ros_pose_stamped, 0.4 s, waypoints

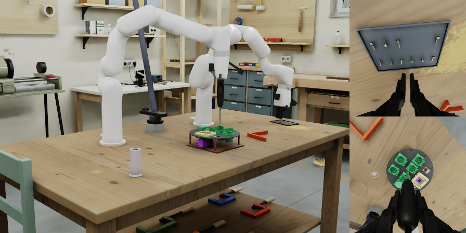R 446 10 270, 1 -1 -100, 60 -80 1, 31. L 362 668 58, -2 -22 -98, 94 -33 6, 8. Camera 1681 -1496 498, -70 69 -18, 70 72 0
right_pose: {position: {x: 0.4460, y: 0.0105, z: 0.2703}, orientation: {x: 0.949, y: 0.314, z: 0.004, w: 0.006}}
right_gripper: {position: 0.0310}
left_pose: {position: {x: 0.3620, y: 0.6681, z: 0.0578}, orientation: {x: 0.814, y: 0.571, z: -0.071, w: 0.085}}
left_gripper: {position: 0.0080}

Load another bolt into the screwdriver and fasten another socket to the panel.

right_pose: {position: {x: 0.4460, y: 0.0104, z: 0.2711}, orientation: {x: 0.949, y: 0.314, z: 0.004, w: 0.006}}
right_gripper: {position: 0.0000}
left_pose: {position: {x: 0.3594, y: 0.6822, z: 0.0565}, orientation: {x: 0.793, y: 0.600, z: -0.085, w: 0.066}}
left_gripper: {position: 0.0090}
